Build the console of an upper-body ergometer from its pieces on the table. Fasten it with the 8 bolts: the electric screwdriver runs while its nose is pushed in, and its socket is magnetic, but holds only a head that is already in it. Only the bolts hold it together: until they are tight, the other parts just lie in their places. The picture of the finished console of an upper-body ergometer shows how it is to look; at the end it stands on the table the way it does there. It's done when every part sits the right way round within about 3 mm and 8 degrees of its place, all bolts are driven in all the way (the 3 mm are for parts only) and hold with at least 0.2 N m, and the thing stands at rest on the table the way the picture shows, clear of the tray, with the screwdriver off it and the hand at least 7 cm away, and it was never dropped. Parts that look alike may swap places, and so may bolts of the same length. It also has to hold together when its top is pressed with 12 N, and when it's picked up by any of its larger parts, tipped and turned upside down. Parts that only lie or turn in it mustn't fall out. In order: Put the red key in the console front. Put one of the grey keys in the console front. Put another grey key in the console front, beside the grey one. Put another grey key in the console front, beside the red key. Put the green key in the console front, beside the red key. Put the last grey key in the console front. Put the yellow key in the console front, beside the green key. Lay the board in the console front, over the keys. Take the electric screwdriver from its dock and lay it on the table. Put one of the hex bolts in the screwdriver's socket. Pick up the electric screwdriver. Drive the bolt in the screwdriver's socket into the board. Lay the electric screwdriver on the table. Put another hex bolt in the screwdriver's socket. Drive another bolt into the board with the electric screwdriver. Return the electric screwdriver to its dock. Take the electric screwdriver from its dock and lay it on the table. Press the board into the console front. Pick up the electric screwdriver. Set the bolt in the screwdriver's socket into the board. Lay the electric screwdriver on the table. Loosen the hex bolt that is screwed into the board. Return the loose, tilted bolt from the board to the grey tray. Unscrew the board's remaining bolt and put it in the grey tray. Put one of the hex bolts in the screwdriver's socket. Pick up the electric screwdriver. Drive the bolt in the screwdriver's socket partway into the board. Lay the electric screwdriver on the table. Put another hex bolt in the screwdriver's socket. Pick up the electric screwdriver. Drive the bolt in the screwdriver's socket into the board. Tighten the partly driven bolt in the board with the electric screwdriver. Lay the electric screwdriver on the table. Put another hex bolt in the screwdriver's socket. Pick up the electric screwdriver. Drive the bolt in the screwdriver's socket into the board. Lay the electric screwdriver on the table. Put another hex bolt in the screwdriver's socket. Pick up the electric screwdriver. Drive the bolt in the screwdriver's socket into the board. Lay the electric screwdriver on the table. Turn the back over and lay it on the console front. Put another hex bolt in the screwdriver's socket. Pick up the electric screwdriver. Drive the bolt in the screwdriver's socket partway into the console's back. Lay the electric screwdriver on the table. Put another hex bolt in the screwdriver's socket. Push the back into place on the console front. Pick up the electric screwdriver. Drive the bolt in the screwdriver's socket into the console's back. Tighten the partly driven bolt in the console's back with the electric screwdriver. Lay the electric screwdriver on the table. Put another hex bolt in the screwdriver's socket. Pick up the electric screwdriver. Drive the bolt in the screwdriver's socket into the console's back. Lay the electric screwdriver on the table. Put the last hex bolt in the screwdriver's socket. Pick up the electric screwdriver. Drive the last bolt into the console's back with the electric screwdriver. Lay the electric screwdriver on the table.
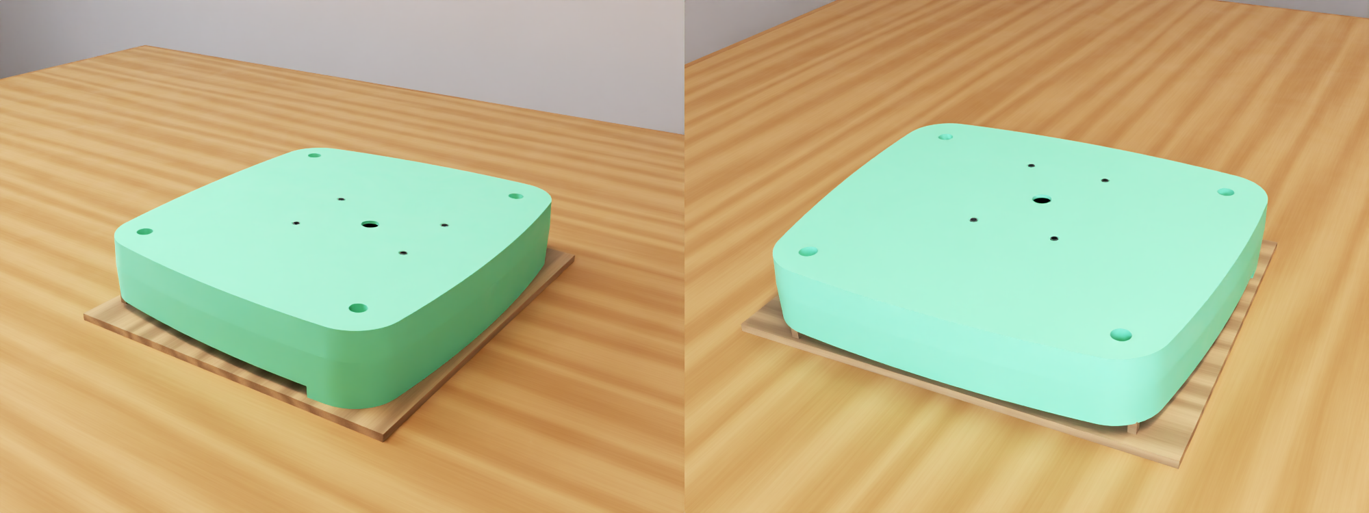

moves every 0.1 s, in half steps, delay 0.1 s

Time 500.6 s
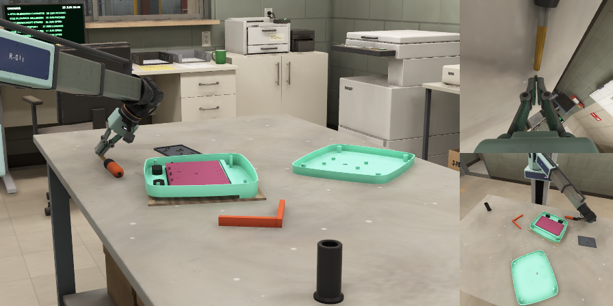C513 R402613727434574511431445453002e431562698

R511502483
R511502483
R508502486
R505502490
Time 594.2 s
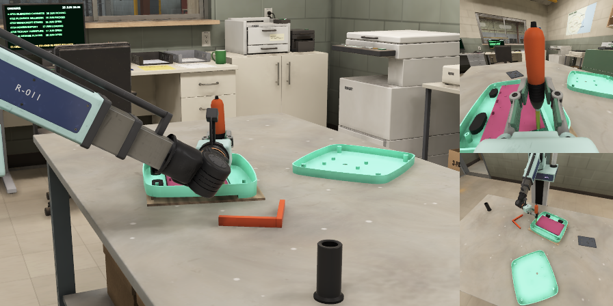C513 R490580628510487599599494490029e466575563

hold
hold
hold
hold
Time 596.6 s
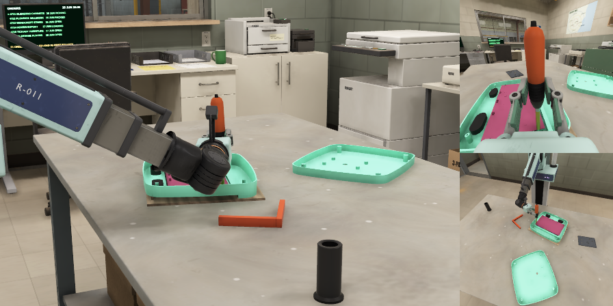C513 R490579628510488599599493490029e466574563

R501496497498482501500
R501496497498480501500
R501498497498480501500
R501498497498480501500
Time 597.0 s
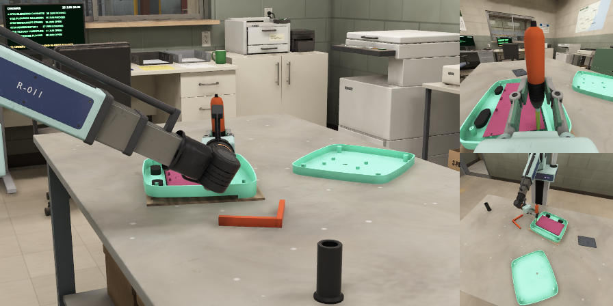C513 R490579628499490599600493500029e471574563

R503498497498480501500
R503496497500480500500
R503496497500480500500
R501498497501480502500
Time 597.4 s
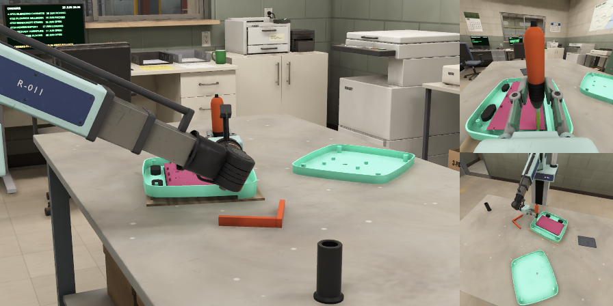C513 R490579628488490599599494511029e478574564

R501498497501480502500
R501498497501478502500
R504498499499478503500
R504498499501480502500
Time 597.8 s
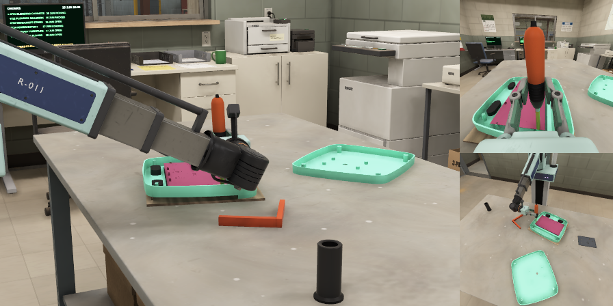C513 R490579627475490596597493525029e485574565

R504498499501480502500
R502498499501480502500
R503496501501480502500
R503496501501480502500
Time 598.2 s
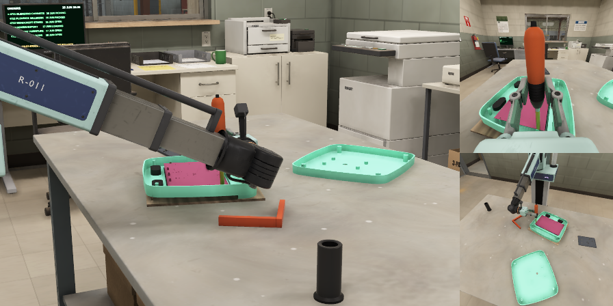C513 R490579627464491593593493535029e492574567

R504496500501480502500
R503496501501480502500
R502498499501480504500
R500498500503480503500
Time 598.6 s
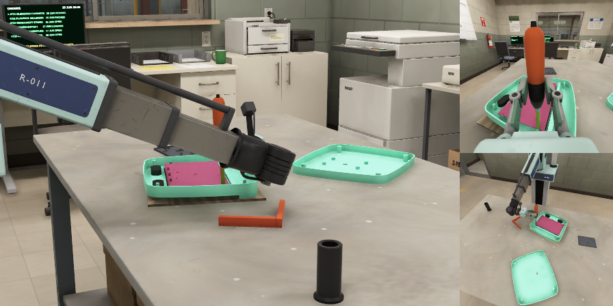C513 R491579627452492587588493548029e499574570

R500496500503478503500
R501496502501478504500
R503496501501480504500
R503496501503480503500
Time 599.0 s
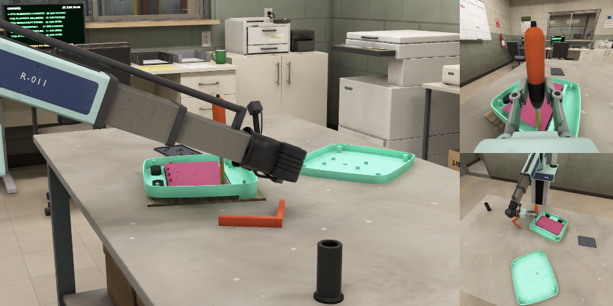C513 R491579626441492580581493559029e505575574

R501498504501482504500
R500498506501486504500
hold
R500498504503496503500
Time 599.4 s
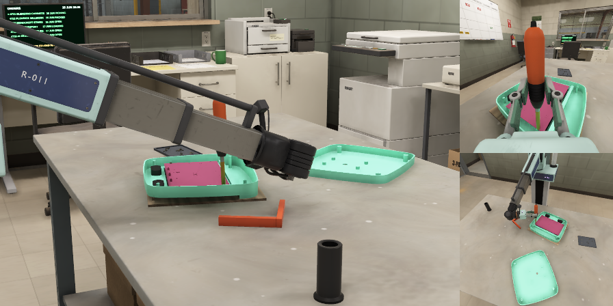C513 R491579626433492574574493567029e510574578

hold
hold
hold
hold
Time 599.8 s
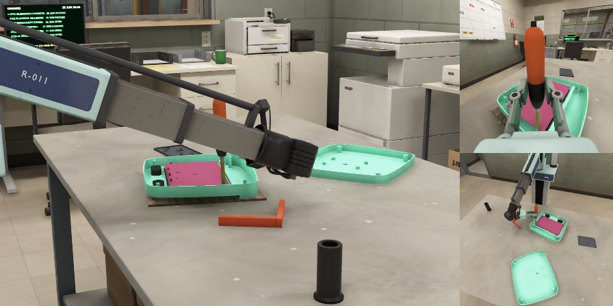C513 R491579626431493572572494569029e511575578

hold
hold
hold
hold
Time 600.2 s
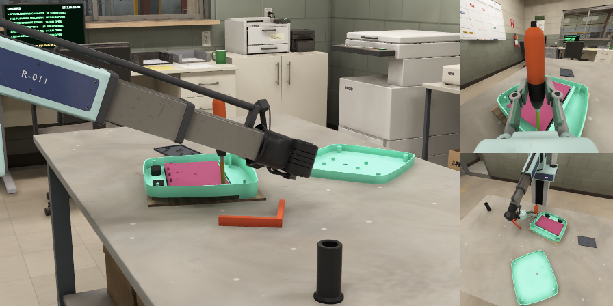C513 R491579626431493572572493569029e511574579

hold
hold
hold
hold
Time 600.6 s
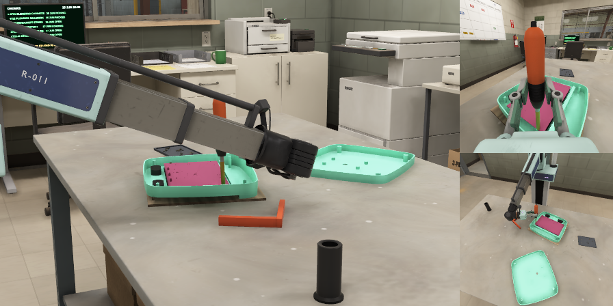C513 R491579626431492572572494569029e511575579

hold
hold
hold
hold
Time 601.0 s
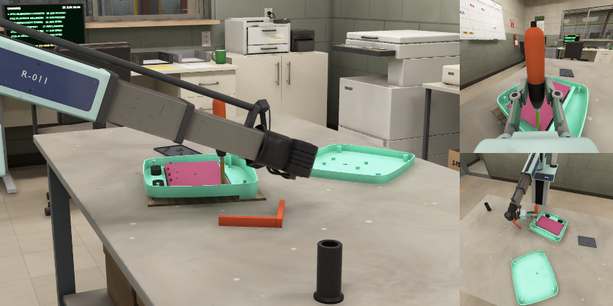C513 R491579626431492572572493569029e511575579

hold
hold
hold
hold
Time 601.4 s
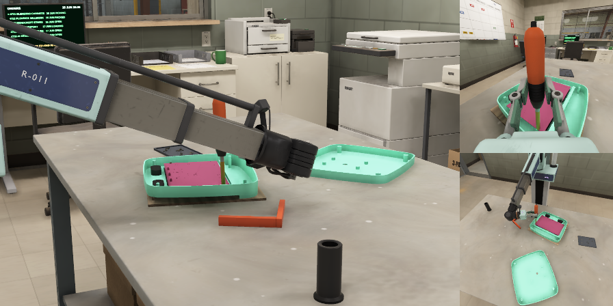C513 R491579626431493572572493569029e511575579

hold
hold
hold
hold
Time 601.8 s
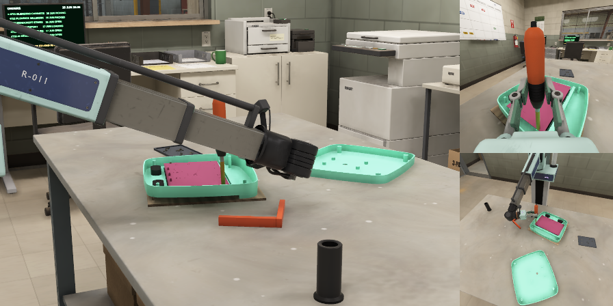C513 R491579626431492572572493569029e511575579

hold
hold
hold
hold
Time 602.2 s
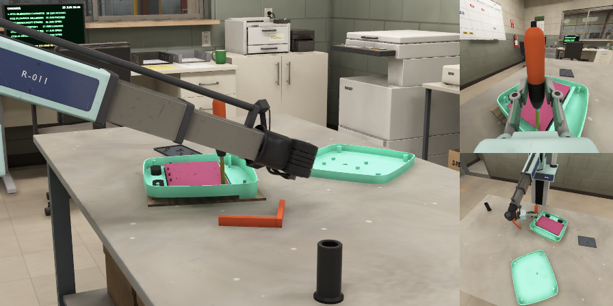C513 R491579626431492572572493569029e511575579

hold
hold
hold
hold
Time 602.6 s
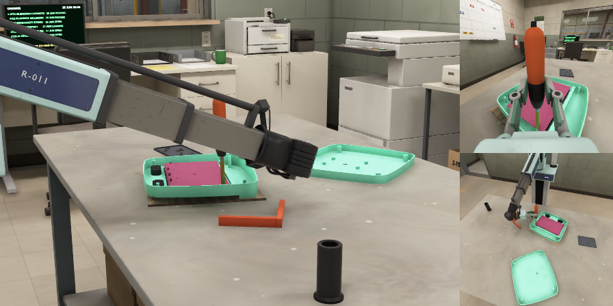C513 R491579626431492572572493569029e511575579

hold
hold
hold
hold
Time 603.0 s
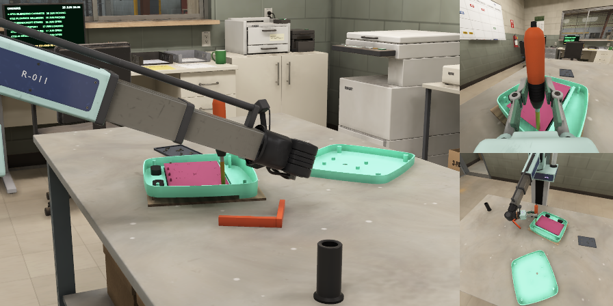C513 R491579626431492572572493569029e511575579

hold
hold
hold
hold
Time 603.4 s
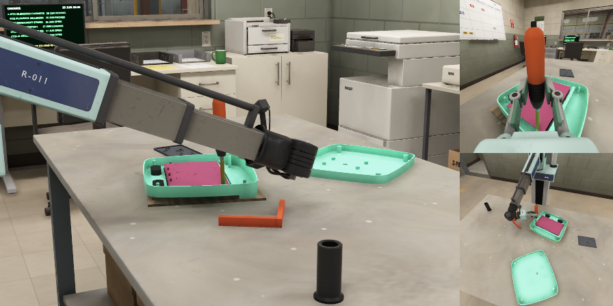C513 R491579626431492572572494569029e511575579

hold
hold
hold
hold
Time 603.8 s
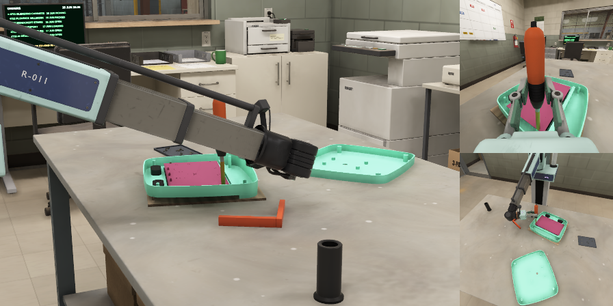C513 R491579626431492572572493569029e511575579

hold
hold
hold
hold
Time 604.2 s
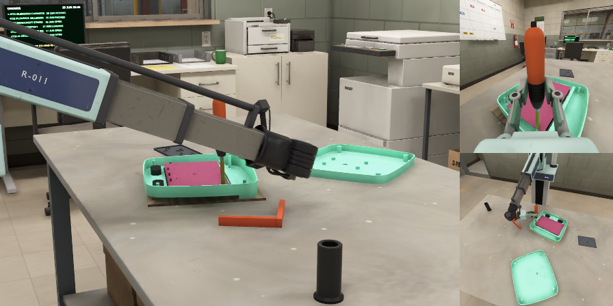C513 R491579626431492572572493569029e511575579

hold
R501500502501500504514
R501500502501500504507
hold
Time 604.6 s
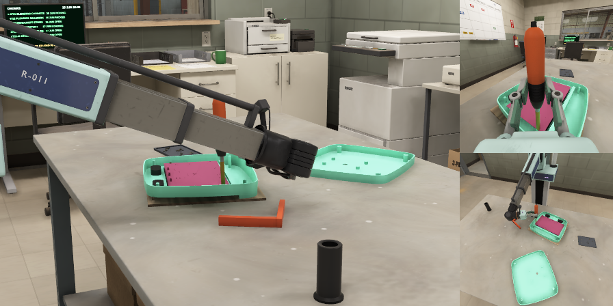C513 R491579627431492572572493569029e511575579

hold
hold
hold
hold
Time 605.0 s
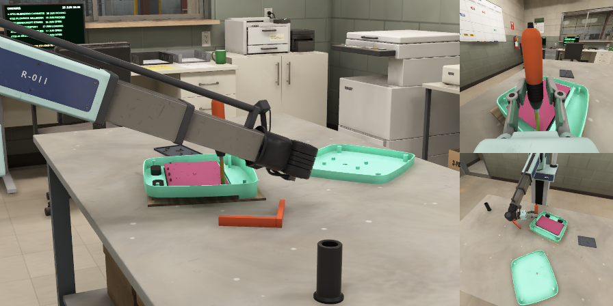C513 R491579627431491572572494569037e511575579

hold
hold
hold
hold
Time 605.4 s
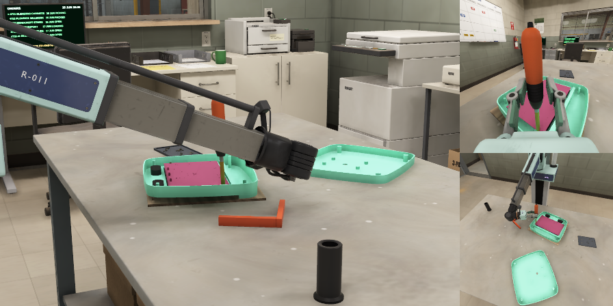C513 R491579627431491572572494569037e511576579

hold
hold
hold
hold
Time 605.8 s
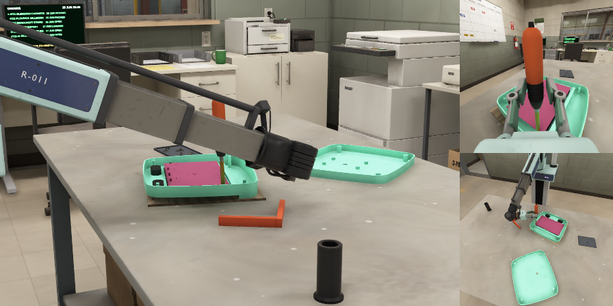C513 R491579627431491572572494569036e511576579

hold
hold
hold
hold
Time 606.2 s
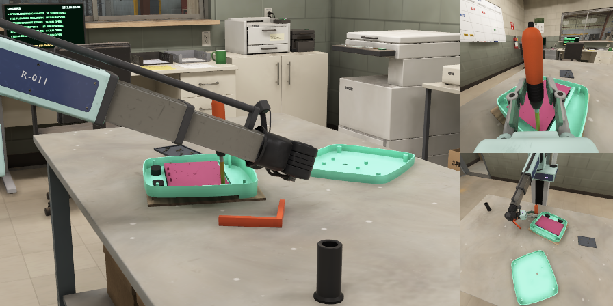C513 R491579627431491572572494569037e511576579

hold
hold
hold
hold
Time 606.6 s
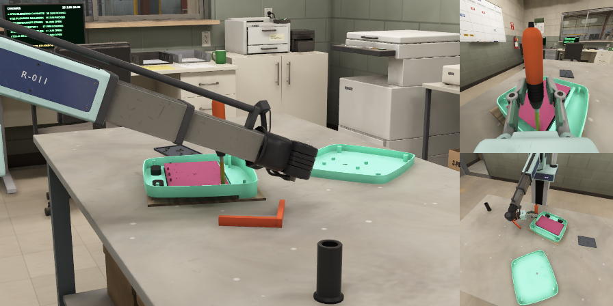C513 R491579627431491572572494569037e511576579

hold
hold
hold
hold
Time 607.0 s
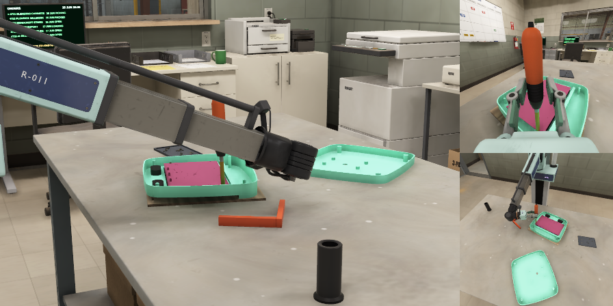C513 R491579627431491572572494569037e511576579

hold
hold
hold
hold
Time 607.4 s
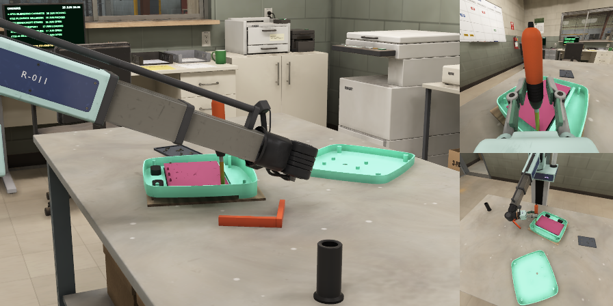C513 R491579627431491572572494569036e511576579

hold
hold
hold
hold
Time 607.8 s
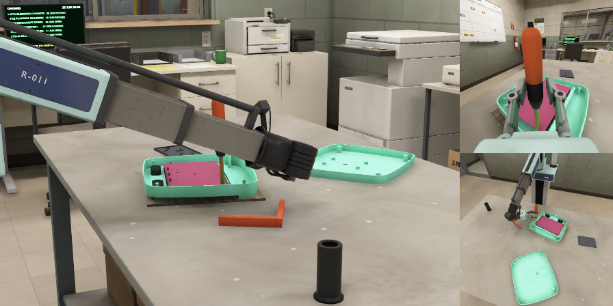C513 R491579627431491572572494569036e511576579

hold
hold
hold
hold
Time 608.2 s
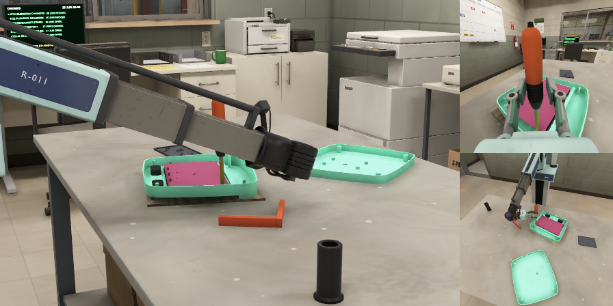C513 R491579627431491572572494569037e511576579

hold
hold
hold
hold
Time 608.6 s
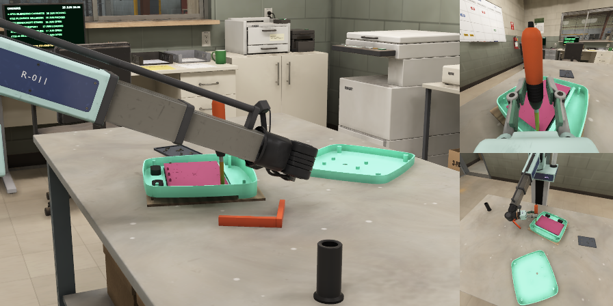C513 R491579627431491572572494569037e511576579

hold
hold
hold
hold
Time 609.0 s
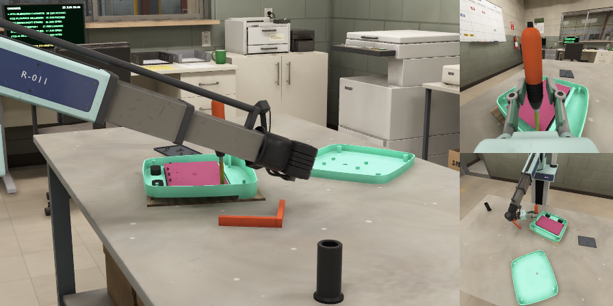C513 R491579627431491572572494569036e511576579

hold
hold
hold
hold
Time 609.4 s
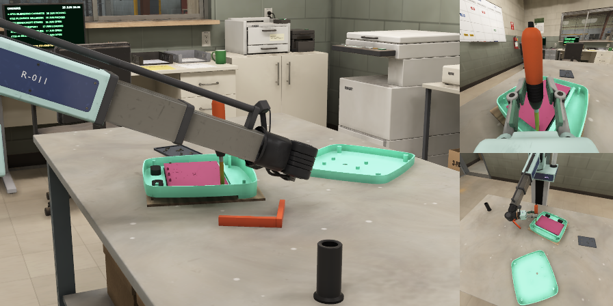C513 R491579627431491572572494569037e511576579

hold
hold
hold
hold
